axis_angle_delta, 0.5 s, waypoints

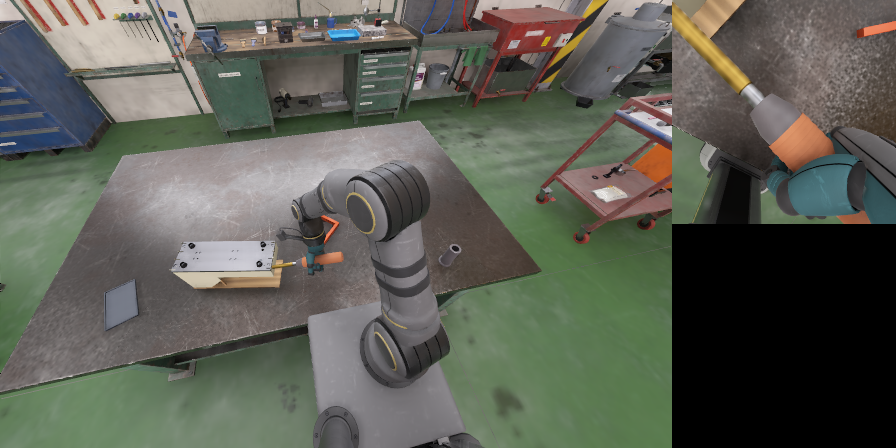R 277 148 929, -87 11 -47, 43 -28 -86, 0, tips 30 55 85, 16 30 60, 5 29 59. Base. Camera 12 145 1549, 58 -12 -80, -20 -98 0

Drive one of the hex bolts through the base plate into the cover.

position: -0.2 0.1 0.1; rotation: -0.06 -0.99 0.08 0.2; thumb: -0.1 0.4 -0.2; index: 0.2 0.8 -1.5; middle: 0.0 1.0 -1.2
